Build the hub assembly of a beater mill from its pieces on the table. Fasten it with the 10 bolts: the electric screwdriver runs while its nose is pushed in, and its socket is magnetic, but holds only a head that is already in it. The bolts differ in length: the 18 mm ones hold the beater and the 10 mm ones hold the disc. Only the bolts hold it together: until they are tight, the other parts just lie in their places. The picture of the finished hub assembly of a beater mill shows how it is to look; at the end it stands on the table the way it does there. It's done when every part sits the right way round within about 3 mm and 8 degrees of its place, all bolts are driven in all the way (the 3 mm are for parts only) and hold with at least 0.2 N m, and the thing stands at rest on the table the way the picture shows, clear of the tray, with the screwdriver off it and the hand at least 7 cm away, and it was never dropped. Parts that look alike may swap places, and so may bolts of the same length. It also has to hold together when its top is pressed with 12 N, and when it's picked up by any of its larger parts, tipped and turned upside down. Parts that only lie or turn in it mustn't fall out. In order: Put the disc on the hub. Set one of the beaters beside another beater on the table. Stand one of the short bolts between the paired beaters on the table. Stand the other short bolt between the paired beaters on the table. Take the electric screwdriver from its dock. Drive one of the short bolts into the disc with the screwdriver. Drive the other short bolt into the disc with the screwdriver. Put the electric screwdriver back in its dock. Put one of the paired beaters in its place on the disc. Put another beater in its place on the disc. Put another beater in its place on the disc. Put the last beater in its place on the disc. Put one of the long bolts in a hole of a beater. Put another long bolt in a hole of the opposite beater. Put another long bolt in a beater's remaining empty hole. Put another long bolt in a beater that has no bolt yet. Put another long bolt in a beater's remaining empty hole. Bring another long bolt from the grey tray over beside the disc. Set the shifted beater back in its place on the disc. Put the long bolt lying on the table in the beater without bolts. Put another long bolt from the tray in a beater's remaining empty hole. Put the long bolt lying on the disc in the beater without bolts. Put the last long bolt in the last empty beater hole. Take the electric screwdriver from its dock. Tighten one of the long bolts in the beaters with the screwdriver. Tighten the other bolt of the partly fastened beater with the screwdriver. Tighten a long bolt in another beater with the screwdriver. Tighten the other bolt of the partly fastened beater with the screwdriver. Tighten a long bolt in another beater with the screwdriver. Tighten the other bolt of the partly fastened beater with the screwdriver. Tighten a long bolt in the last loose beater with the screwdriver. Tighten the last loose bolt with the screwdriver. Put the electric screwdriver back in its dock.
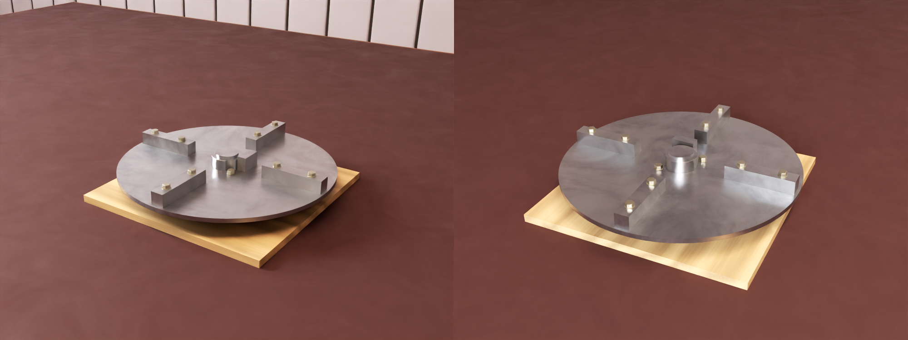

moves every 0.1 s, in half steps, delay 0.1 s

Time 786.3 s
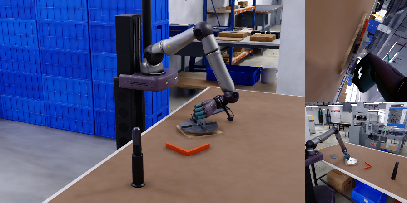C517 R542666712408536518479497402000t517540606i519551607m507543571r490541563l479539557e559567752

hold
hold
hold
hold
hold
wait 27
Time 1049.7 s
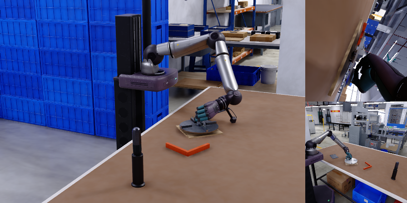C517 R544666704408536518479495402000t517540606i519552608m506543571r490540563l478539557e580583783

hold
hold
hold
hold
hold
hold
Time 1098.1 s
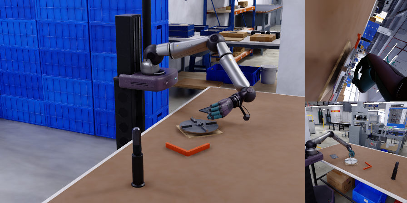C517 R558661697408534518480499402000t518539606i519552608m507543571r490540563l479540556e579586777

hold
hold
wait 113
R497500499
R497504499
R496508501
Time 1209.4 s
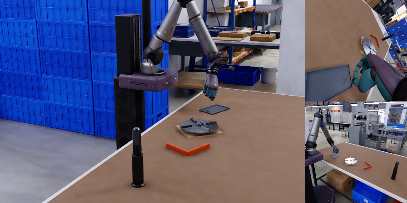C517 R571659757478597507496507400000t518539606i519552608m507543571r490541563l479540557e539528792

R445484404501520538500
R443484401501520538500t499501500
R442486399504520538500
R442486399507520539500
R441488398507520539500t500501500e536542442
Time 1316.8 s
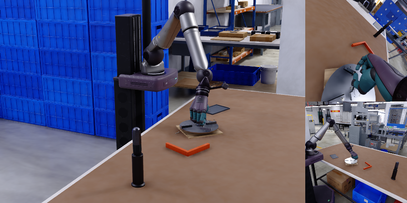C517 R552666680502600499468500405002t517534606i518560608m506544574r490540566l479539559e535542754

hold
R498502501
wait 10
Ri500499499
Rt500501500m500500499r500500499l500500499
Rm500500498
Rr500500498
hold
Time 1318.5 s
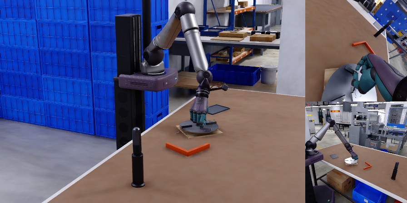C517 R552667680503600499468500405001t517535606i518559607m506544573r490540565l478539559e536543753

Rl501500499
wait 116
Rt500501500i500499500
R500500500t501505498i501495498m500500498r500500499l500501499
R501500502t501509495i501492496m500500497r500500497l500500498
Rt501509495i501491496m500500497l500500498
Rt499496502i499503502m500500502r500500502l500500502
Ri499503503m500500502r500501503l500500502
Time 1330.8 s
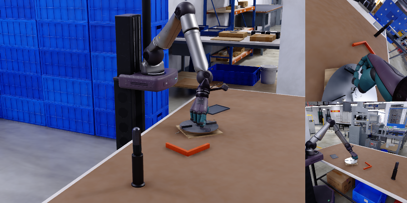C517 R553667680503600499468500405000t518539604i519556606m507544570r490540562l479539556e536543753

Rt499495503i499504503m500500502r500501503
Rt500498501m500500502r500500502l500500502
hold
Rm500500502
Rt500501500i500500499
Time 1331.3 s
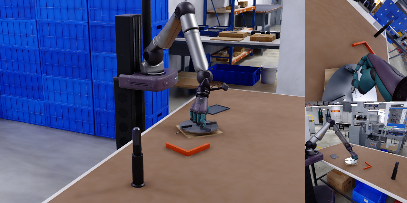C517 R553667680503600499468500405001t517535607i518559609m507543573r490541566l479539559e536543753

Ri500499499
hold
hold
hold
hold
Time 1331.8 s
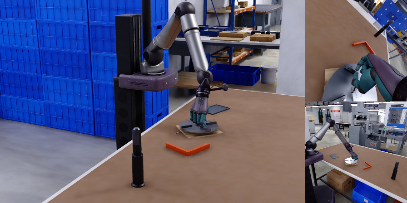C517 R553667680503600499468500405000t517536607i518559608m507543574r490541566l479539560e537543753

hold
hold
hold
Rt500504500i501495500
hold
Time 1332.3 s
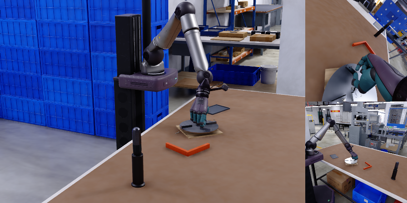C517 R553667680503600499468500405000t517536607i518559608m507543574r490541566l479539560e537543753

Ri501495500
Rt500499499i500499499
Rt500500499m500500499r500500499l500500499
Rt500501499i500498499m500500498r500500498l500500498
Rm500500497r500500497
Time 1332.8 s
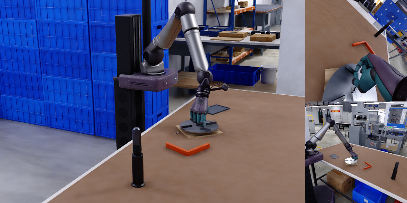C517 R553667680503600499468500405000t517538606i519554608m507543574r490541566l479539560e537543753

Rl500500498
hold
hold
hold
hold
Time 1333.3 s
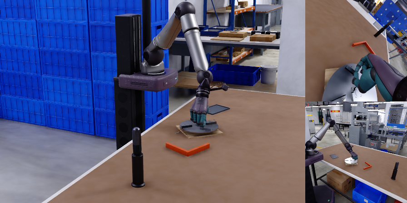C517 R553667680503600499468500405000t517539606i519553608m507543571r490541563l479539557e536543753

hold
hold
hold
hold
hold
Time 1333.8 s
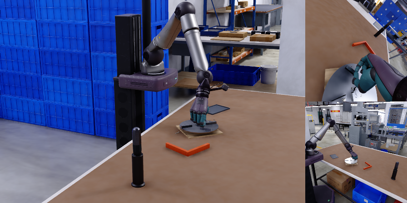C517 R553667680503600499468500405000t517539606i519553608m507543571r490540563l478539557e536543753

hold
R497500502
hold
hold
Rm500500499
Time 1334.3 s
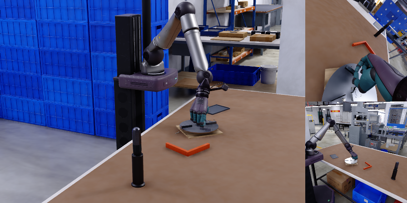C517 R553667680503600499468500405000t517539606i519553608m507543571r490540563l478539557e537543753

hold
hold
hold
hold
hold
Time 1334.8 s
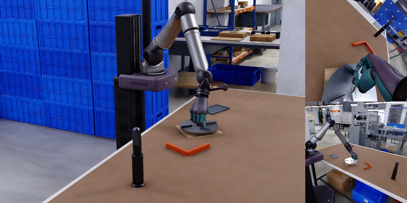C517 R552667680503600499468500405000t517539606i519553607m507543570r490540563l478539557e537543753

hold
hold
hold
hold
hold
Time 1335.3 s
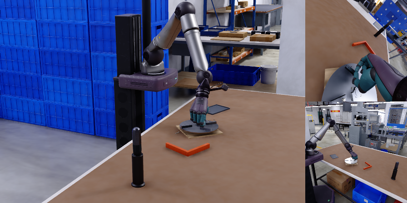C517 R553667680503600499468500405000t517539606i519553607m507543570r490540563l478539557e537543753

hold
hold
hold
hold
hold
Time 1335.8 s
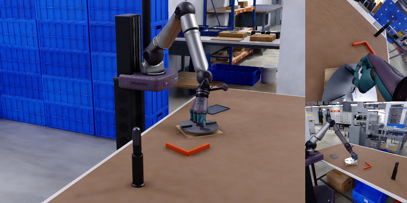C517 R553668680503600499468500405000t517539606i519553607m507543570r490540563l478539557e537543753

hold
hold
hold
hold
R498500501
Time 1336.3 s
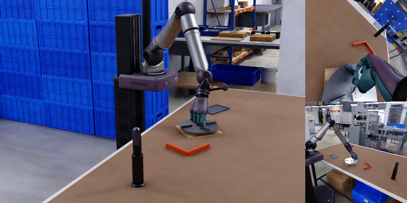C517 R553667680503600499468500405000t517539606i519553608m507544570r490540563l478539557e537543753

hold
hold
hold
hold
hold
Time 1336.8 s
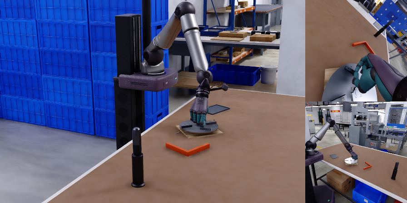C517 R553667680503600499468500405000t517539606i519553608m507543570r490540563l478539557e536543753

hold
hold
hold
hold
hold
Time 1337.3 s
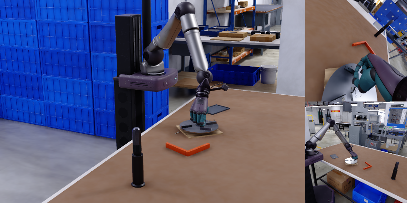C517 R553667680503600499468500405000t517539606i519553608m507543570r490540563l478539557e536543753

hold
hold
hold
hold
hold
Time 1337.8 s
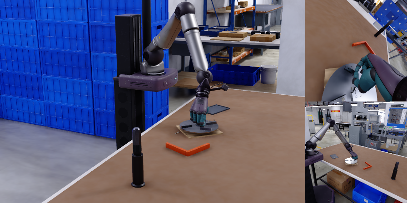C517 R553667680503600499468500405000t517539606i519553608m507543570r490540563l478539557e536543753

hold
hold
hold
hold
hold
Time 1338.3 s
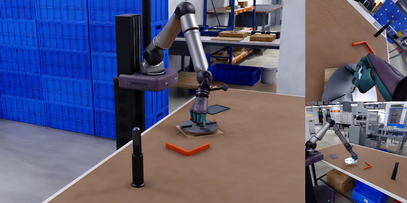C517 R553667680503600499468500405000t517539606i519553608m507543570r490540563l479539557e536543753

hold
hold
hold
hold
hold
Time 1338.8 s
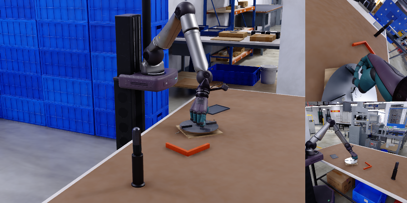C517 R553667680503600499468500405000t517539606i519553608m507543570r490540563l478539557e536543753

hold
hold
hold
hold
hold
